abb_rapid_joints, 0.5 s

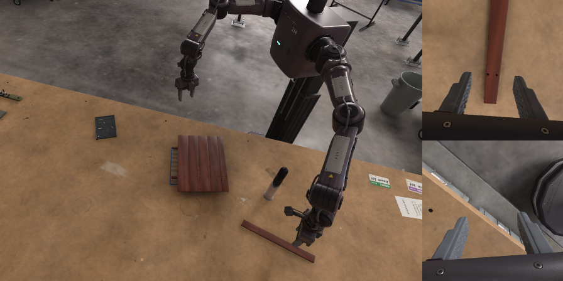R joints 88 14 -109 66 -71 5 37, 561 -85 109, 0 0 -100, -96 -27 0, 60. L joints 78 72 -106 31 -72 21 9, 352 734 118, 0 0 -100, -70 -72 0, 51. Torso joints 762. Base. Camera 868 915 1038, -29 -57 -77, -94 31 12
T_ROB_R: MoveAbsJ [87.6,14.4,-109.0,66.0,-71.0,5.3,37.1], vmax, fine, tool0;
T_ROB_R: g_MoveTo 59.9;
T_ROB_L: MoveAbsJ [78.1,72.3,-105.5,31.3,-71.9,20.6,8.8], vmax, fine, tool0;
T_ROB_L: g_MoveTo 50.8;
Set_torso [762.4];
Set_base [0.0,0.0,0.0];

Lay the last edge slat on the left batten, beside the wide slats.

T_ROB_R: MoveAbsJ [87.6,14.5,-109.0,66.3,-71.0,5.2,37.3], vmax, fine, tool0;
T_ROB_L: MoveAbsJ [63.0,59.6,-105.1,20.7,-60.1,29.1,17.0], vmax, fine, tool0;
Set_base [0.0,-0.1,0.0];
